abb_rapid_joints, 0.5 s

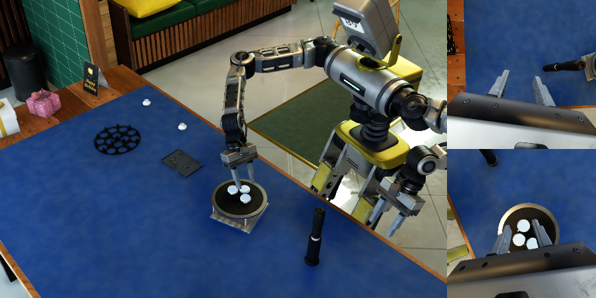R joints 85 25 -96 80 -77 61 -41, 502 -18 157, -1 42 -91, 100 2 0, 44. L joints 48 112 -46 128 -86 62 24, 348 421 284, 42 1 -91, 1 -100 0, 50. Torso joints 427. Base. Camera 1149 983 1280, -38 -67 -64, -87 50 -1
T_ROB_R: MoveAbsJ [84.8,24.9,-96.4,79.9,-76.7,60.8,-41.4], vmax, fine, tool0;
T_ROB_R: g_MoveTo 44.1;
T_ROB_L: MoveAbsJ [48.4,111.8,-46.4,127.5,-86.0,61.6,24.2], vmax, fine, tool0;
T_ROB_L: g_MoveTo 50.1;
Set_torso [427.2];
Set_base [0.0,0.0,0.0];

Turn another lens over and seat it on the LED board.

T_ROB_R: MoveAbsJ [85.1,25.1,-96.2,80.3,-76.6,61.1,-41.2], vmax, fine, tool0;
T_ROB_L: MoveAbsJ [48.5,112.0,-46.0,127.9,-86.0,61.9,24.5], vmax, fine, tool0;
Set_base [-0.9,0.0,-0.1];
